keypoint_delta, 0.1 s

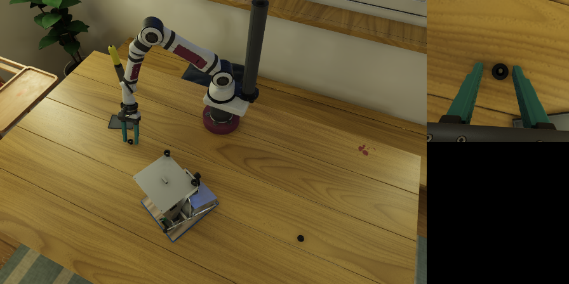R -366 1030 701, -11 89 -45, -97 1 25, 42. Camera 1054, 0 83 56, 100 1 0

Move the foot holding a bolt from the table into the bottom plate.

R500500500
